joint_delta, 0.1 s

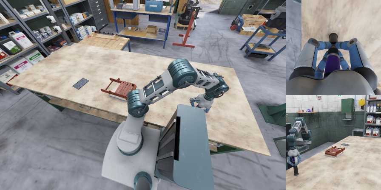R joints 91 65 39 85 0 57 -39, -352 -349 120, 1 0 -100, -46 -89 0, 23, tips 0 -21 156, 21 0 156, 0 20 156, -21 0 155. Torso joints 576. Base. Head -75 54. Camera -42 92 778, 15 -57 -81, -97 -26 0

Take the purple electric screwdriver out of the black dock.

R504496475491500533500486t500528483i461500473m500461470r537500474 B500500500
